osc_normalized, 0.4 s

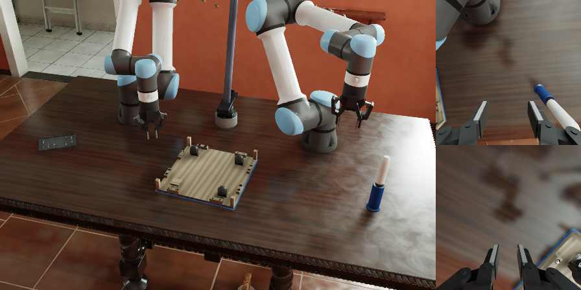R 299 -236 93, 5 3 -100, -49 87 0, 26. L 329 504 276, 0 0 -100, 9 100 0, 56. Camera 1724 401 1075, -80 -20 -56, -25 97 1

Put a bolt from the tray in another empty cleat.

[-0.003, -0.232, 0.000, -0.060, 0.148, -0.436, 0.38, 0.000, 0.000, 0.000, 0.000, 0.000, 0.000, -0.30]
